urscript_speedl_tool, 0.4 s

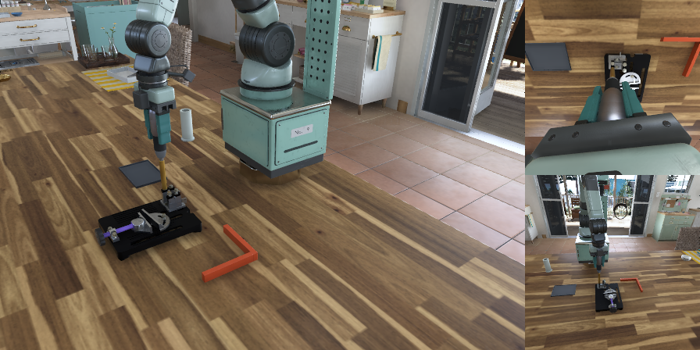R -243 399 934, 0 100 -1, 71 0 -70, 35. Camera 613, 0 47 88, 100 -1 0

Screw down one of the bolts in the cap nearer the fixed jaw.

speedl(in_tool([0.000, 0.009, -0.052, 0.00, 0.00, 0.00]), a=5)
rq_move(255)
